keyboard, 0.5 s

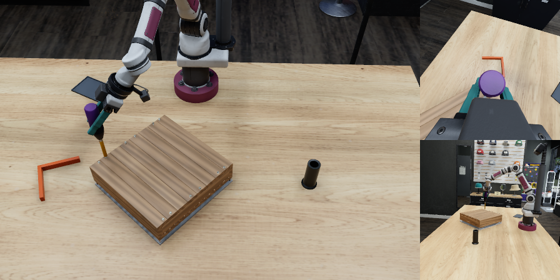R -338 842 821, -61 78 -13, -22 0 98, 36. Camera 1080, -1 74 67, 100 1 0

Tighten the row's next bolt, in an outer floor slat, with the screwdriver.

> f6 x35
